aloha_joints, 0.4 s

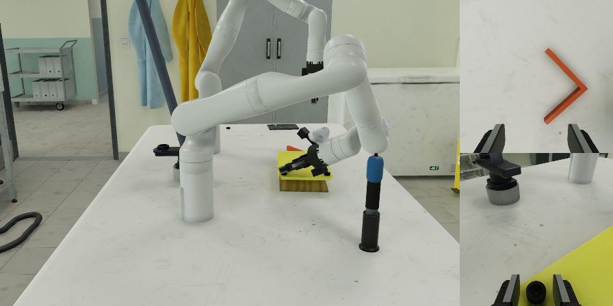R joints -26 69 -47 97 -3 69 128, 335 -145 844, -68 56 -47, 64 77 0, 32. L joints -19 23 -23 96 10 63 7, 490 345 981, 0 0 -100, -26 -97 0, 58. Camera 166 -1569 1303, -1 96 -28, 100 1 -1
[-0.325, 0.406, -0.407, 1.679, 0.179, 1.091, 0.126, 0.68, -0.460, 1.209, -0.815, 1.697, -0.044, 1.197, 2.236, 0.37]

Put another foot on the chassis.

[-0.325, 0.406, -0.407, 1.679, 0.179, 1.091, 0.126, 0.68, -0.480, 1.183, -0.826, 1.615, -0.048, 1.309, 2.228, 0.37]
